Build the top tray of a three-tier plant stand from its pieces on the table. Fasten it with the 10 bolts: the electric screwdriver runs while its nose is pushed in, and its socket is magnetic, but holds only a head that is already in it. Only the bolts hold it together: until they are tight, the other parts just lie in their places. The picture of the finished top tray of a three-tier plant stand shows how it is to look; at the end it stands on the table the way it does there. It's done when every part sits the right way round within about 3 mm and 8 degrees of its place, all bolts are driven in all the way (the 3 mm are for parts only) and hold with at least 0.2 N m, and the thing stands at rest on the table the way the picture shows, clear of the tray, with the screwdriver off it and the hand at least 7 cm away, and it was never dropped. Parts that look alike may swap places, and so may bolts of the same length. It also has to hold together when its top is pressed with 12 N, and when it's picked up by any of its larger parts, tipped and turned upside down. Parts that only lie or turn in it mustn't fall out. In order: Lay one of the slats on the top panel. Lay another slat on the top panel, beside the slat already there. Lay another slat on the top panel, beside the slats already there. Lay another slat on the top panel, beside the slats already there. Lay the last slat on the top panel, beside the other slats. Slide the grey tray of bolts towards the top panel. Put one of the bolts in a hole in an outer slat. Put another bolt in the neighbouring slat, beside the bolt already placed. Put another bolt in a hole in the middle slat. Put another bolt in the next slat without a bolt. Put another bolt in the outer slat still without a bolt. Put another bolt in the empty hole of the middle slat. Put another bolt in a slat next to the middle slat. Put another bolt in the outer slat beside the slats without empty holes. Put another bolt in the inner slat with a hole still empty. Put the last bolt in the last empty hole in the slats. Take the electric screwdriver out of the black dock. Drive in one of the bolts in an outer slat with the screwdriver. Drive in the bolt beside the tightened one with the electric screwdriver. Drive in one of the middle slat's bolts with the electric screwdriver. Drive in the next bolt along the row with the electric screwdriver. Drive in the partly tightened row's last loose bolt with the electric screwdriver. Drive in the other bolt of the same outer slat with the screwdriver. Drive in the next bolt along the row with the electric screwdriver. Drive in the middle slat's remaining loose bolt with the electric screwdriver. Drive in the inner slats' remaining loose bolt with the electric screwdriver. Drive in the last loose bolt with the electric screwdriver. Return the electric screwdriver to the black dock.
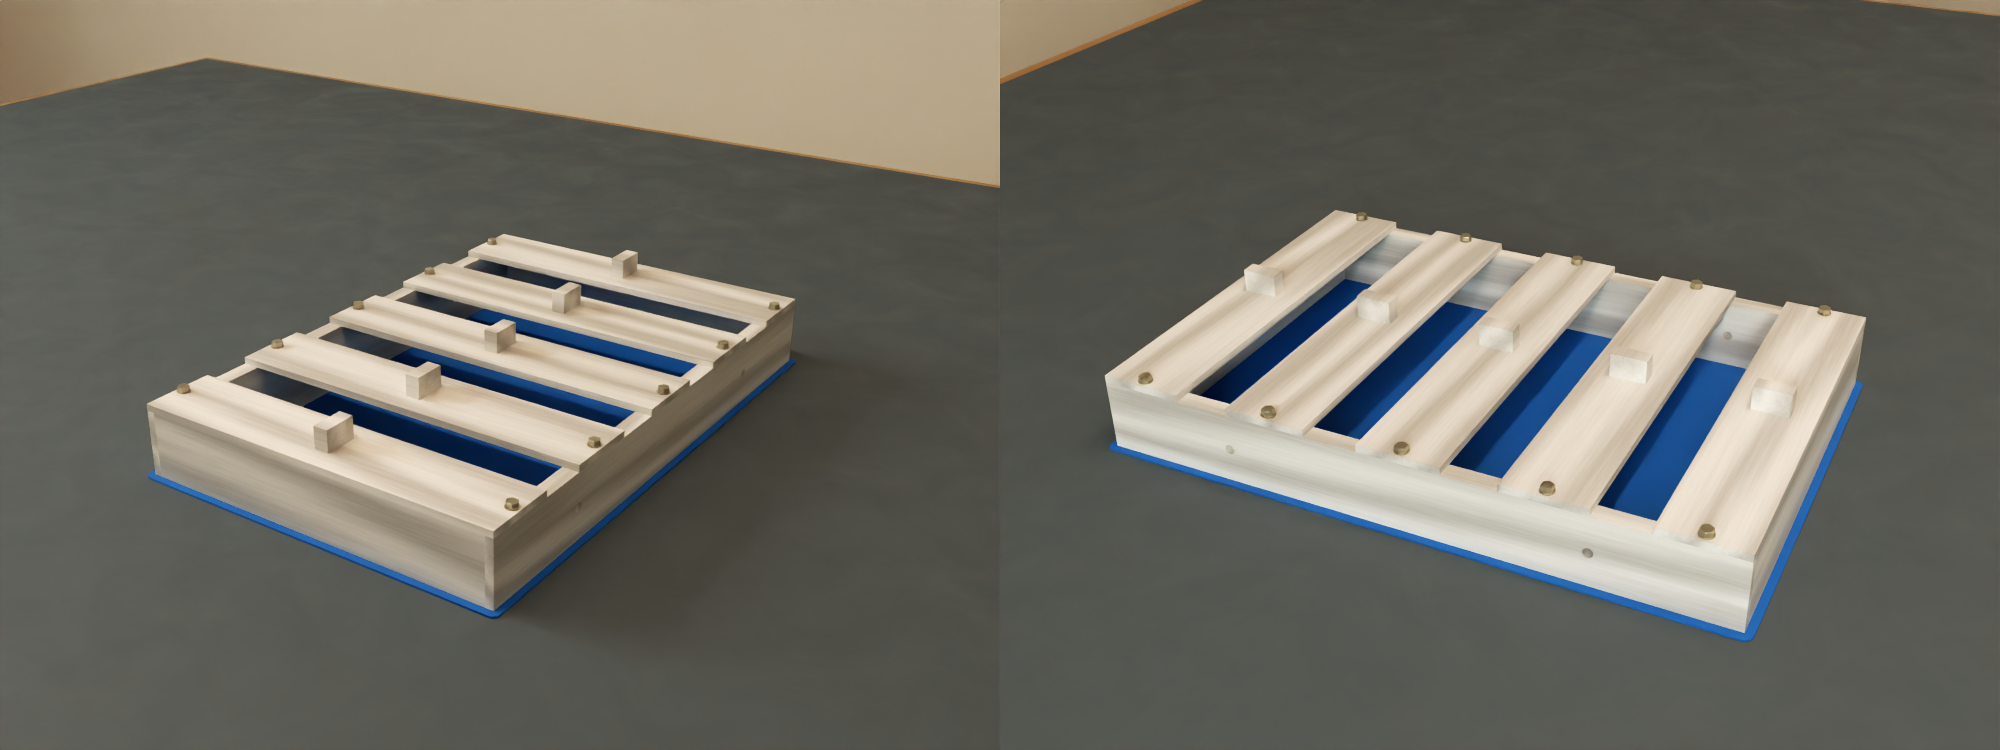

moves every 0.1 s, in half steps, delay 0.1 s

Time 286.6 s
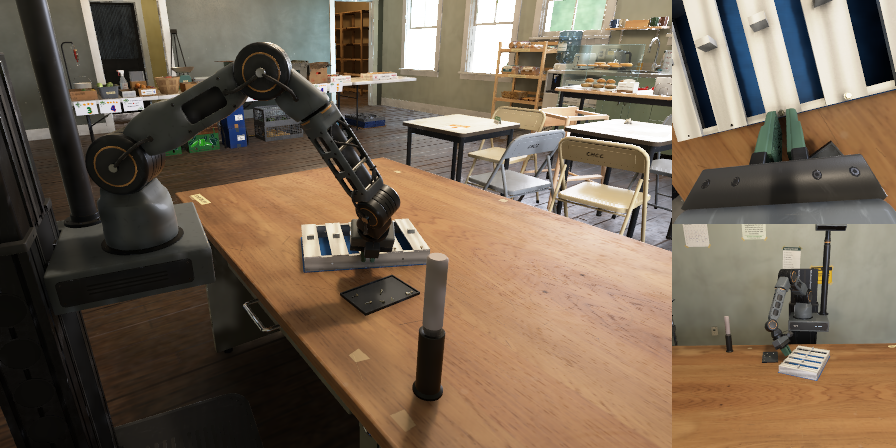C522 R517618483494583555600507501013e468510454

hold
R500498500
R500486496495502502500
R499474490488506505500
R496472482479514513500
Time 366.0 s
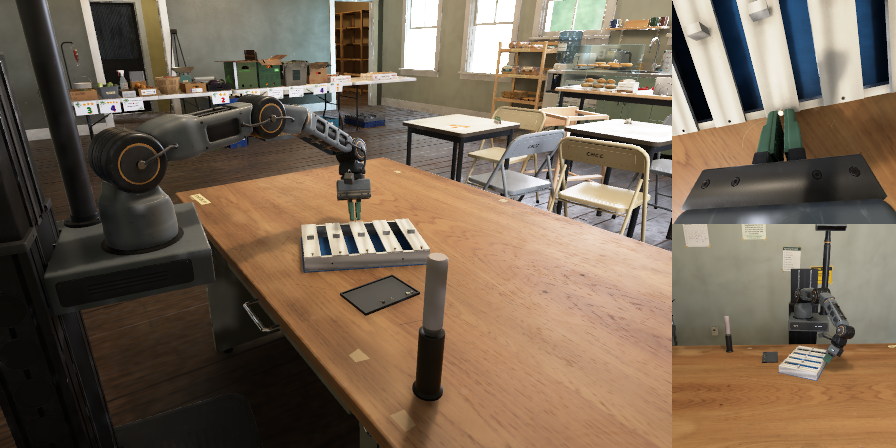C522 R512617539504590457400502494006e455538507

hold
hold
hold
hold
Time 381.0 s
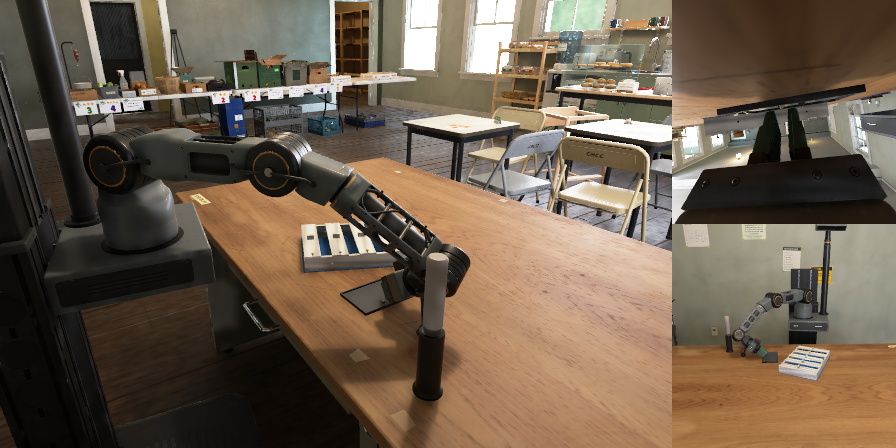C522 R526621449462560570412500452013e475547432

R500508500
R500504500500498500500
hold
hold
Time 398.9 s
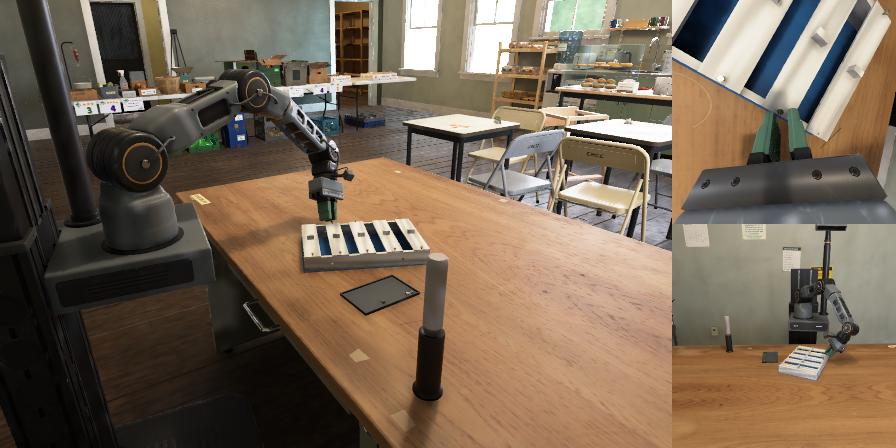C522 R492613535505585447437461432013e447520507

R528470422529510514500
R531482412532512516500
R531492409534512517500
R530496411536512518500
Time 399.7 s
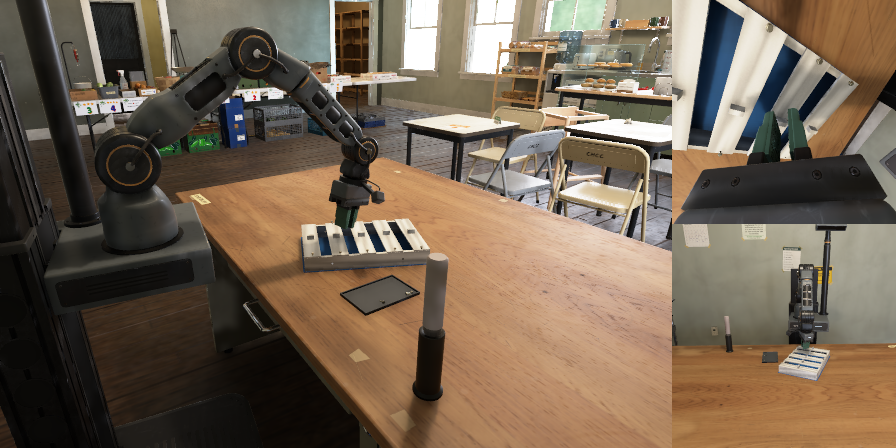C522 R504607501478597492433479429013e457502478

R527496412539514520500
R530502411539514520500
R531506409538512519500
R531508412538512519500
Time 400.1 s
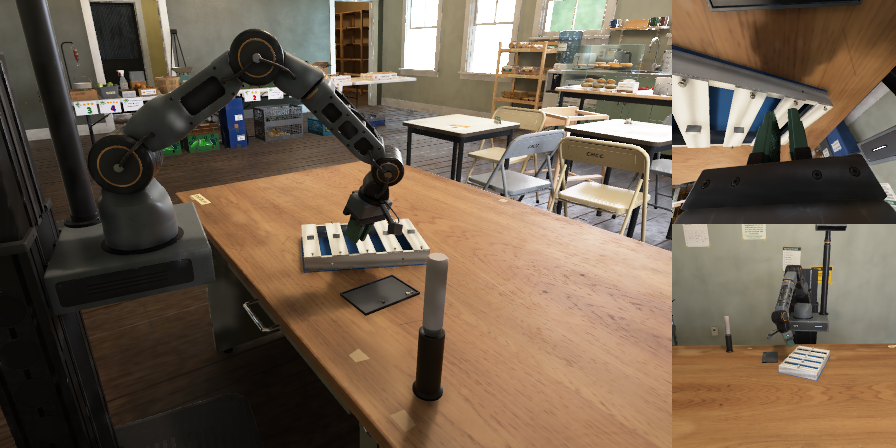C522 R510606481464591523427489432013e464505461

R528512410536512518500
R523516407534512517500
R522520409532512516500
R523526414529510514500
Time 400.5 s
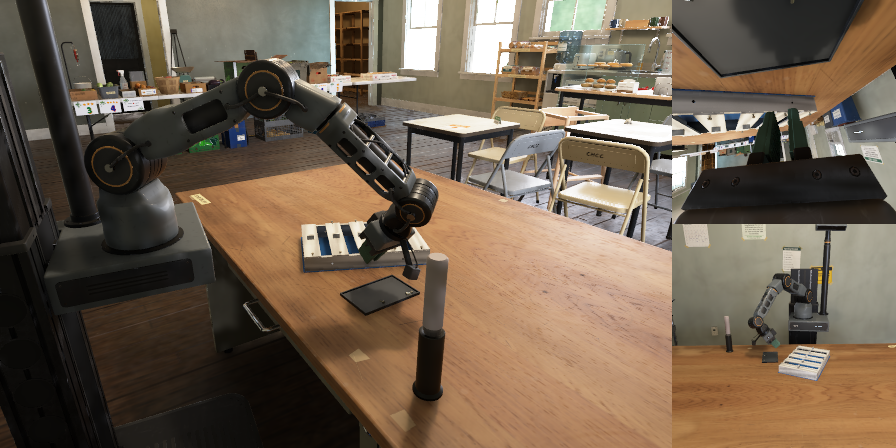C522 R516609459456573552422497438013e473523440

R520536433523508513500
R515542458514506508500
R508538482507504504500
R505528496
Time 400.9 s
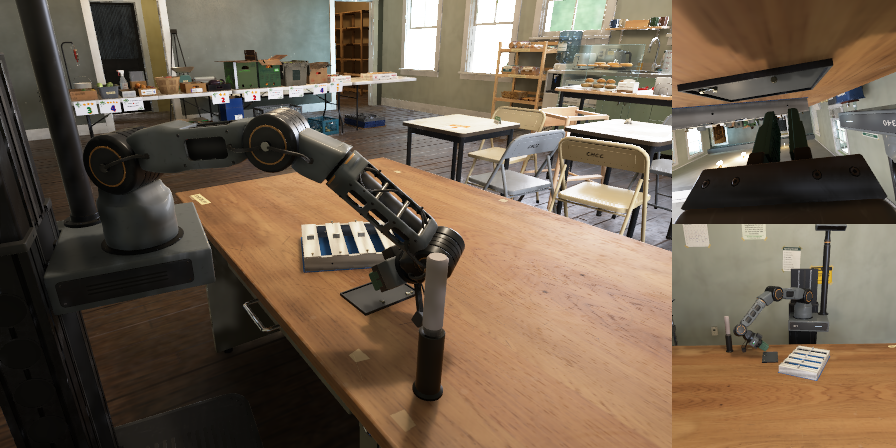C522 R520615446454561564419500442013e475538432

R502518501
hold
hold
hold
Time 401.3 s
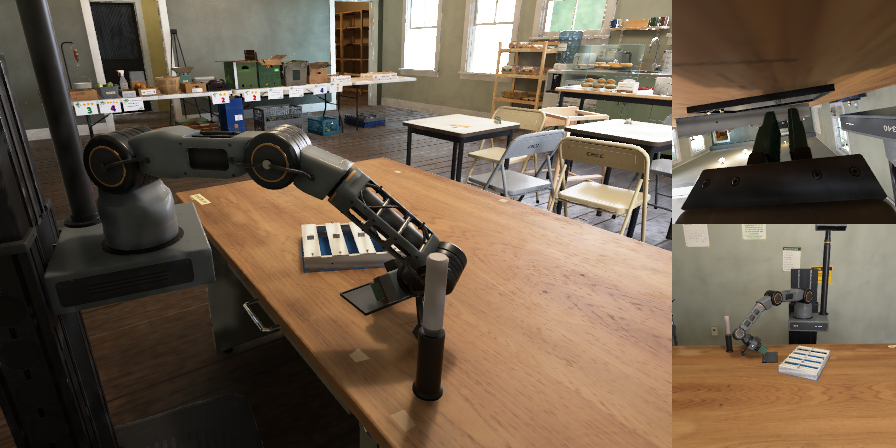C522 R521619446454560565418500442013e475544432

hold
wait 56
R502502501
R501508503
R498512503
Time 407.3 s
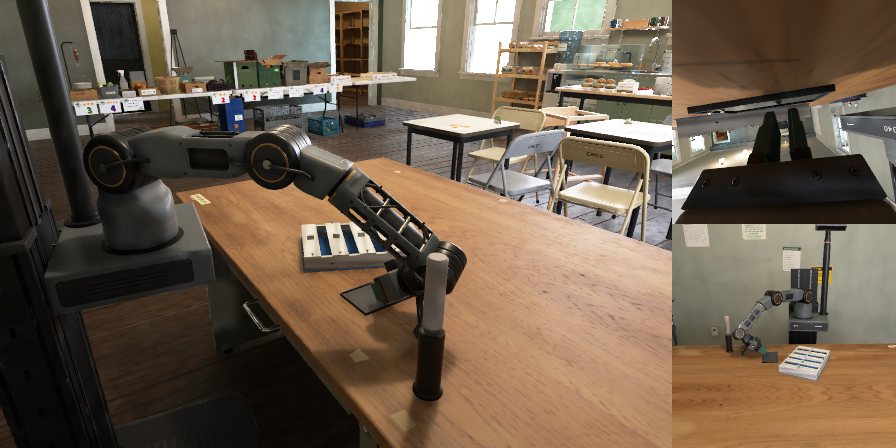C522 R521620446454560565418500442013e475544432

R499514502
R500512500
R501510498
hold
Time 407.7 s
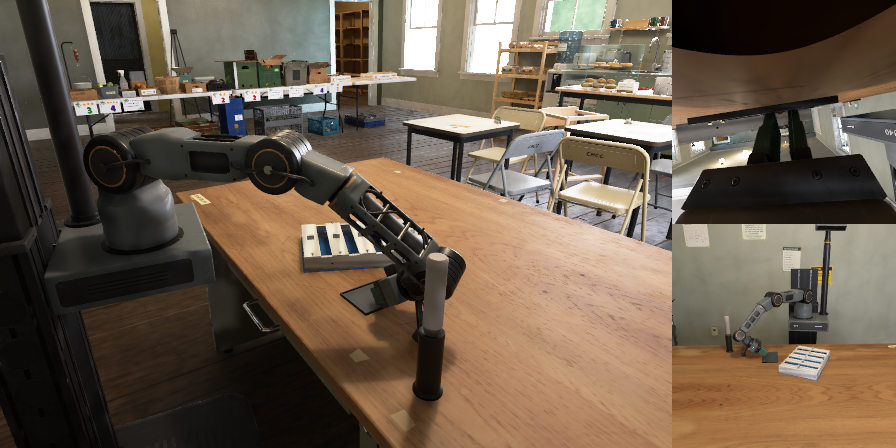C522 R521623446454560565418500442013e475547432

R500502500
R499502502500500500487
hold
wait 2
R500502500
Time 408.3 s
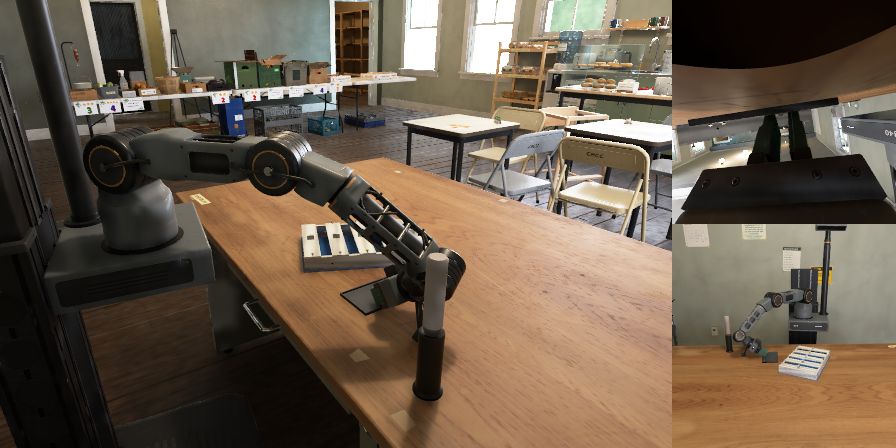C522 R521623446454560565418500442009e475547432

hold
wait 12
R500498500
R501482503498500499500
R499462511494502499500
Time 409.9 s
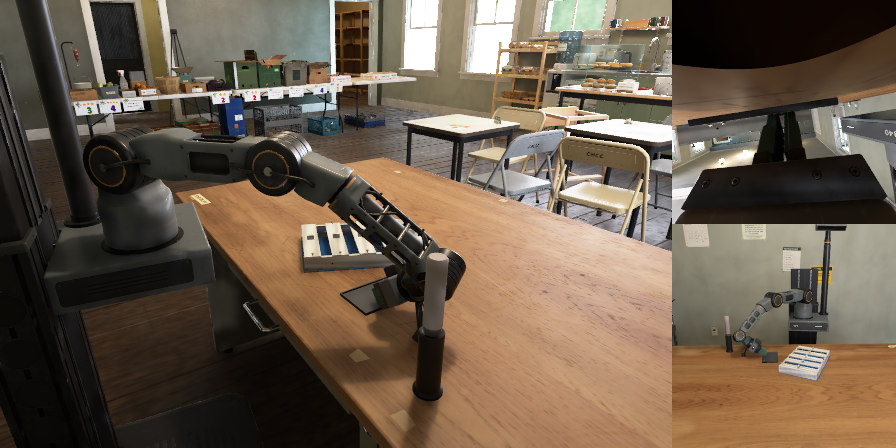C522 R521623446454560565418500442006e475546432

R488452530485504494500
R475452552477504492500
R464458572472506489500
R459466585467508488500
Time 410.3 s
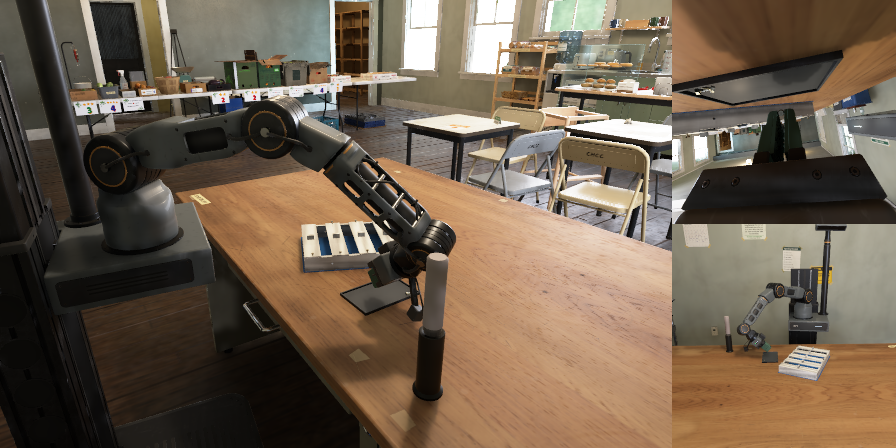C522 R517613455459570558416497445006e472521440

R455474587466510488500
R454482585464510487500
R455484583462508486500
R457484584462510486500
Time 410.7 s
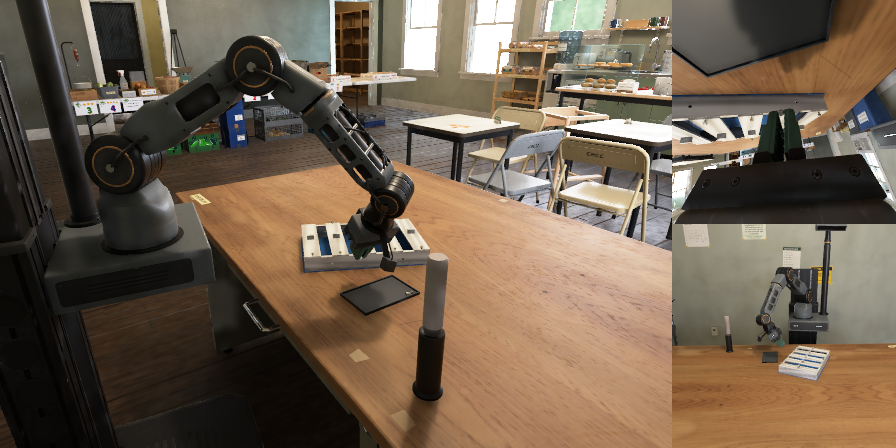C522 R507608473471587540412492453006e462501455

R459486585460510485500
R460490583460510485500
R459492580464510487500
R459496576467510486500
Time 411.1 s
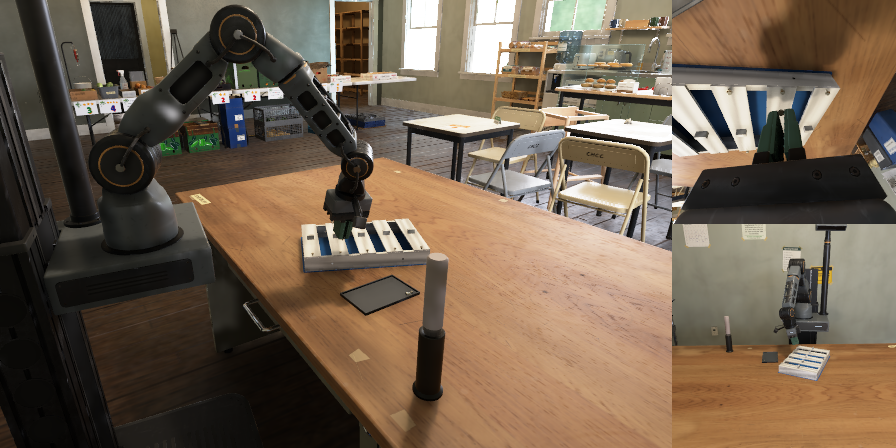C522 R499605492484598514408490462006e452493470

R463498573468510487500
R467500575467510488500
R465504582466510488500
R461506586464510487500
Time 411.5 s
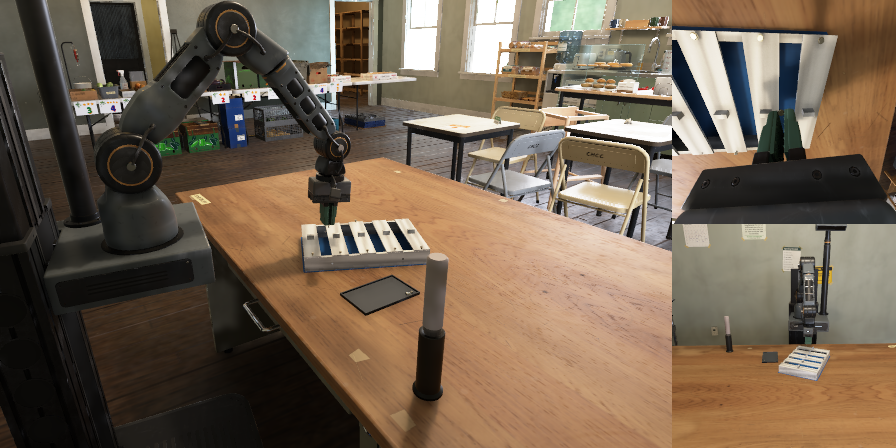C522 R491605508494599491405491471006e445493484

R456508586467510486500
R457512584468508487500
R462520575472508489500
R468526565477508492500
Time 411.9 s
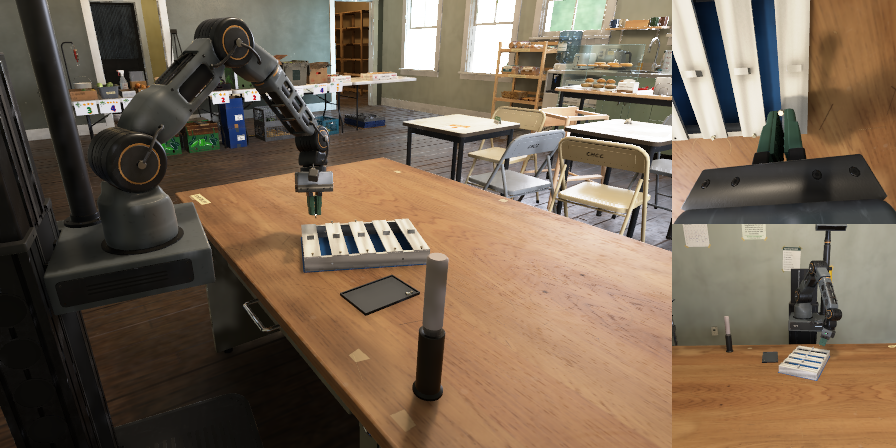C522 R482606525502595469403494478006e441499497

R480530539485504494500
R492532518492502498500
R499528506
R498520503500500500500
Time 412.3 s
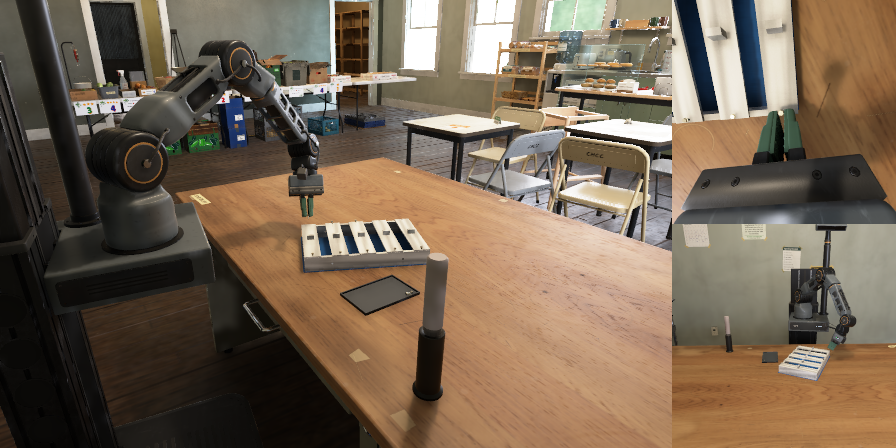C522 R478613535504590457402496482006e440510507

R499510502
hold
hold
hold
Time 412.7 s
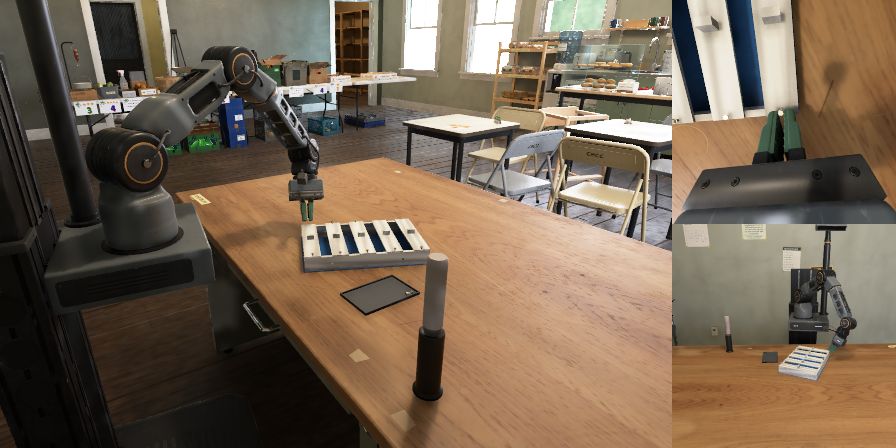C522 R478615535504590457402496482006e440511508

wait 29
R500502500
R500506500
R502506501
hold
R501502503
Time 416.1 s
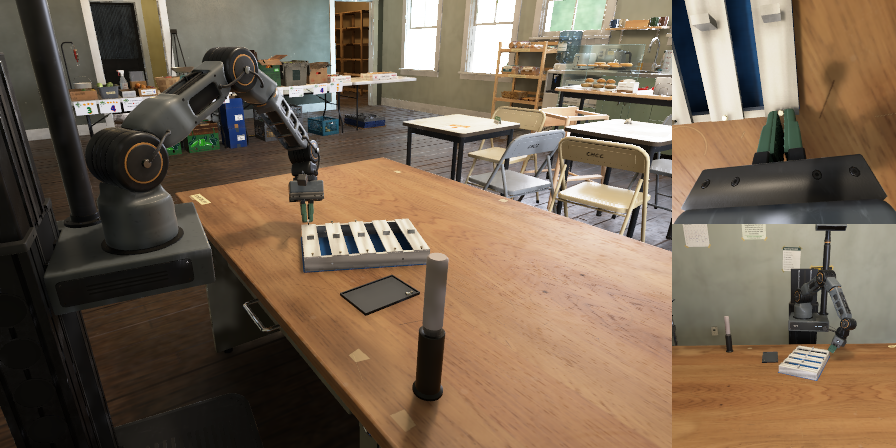C522 R478616535504590457402496482006e440512508

R502502504
hold
R499500502
R497500501
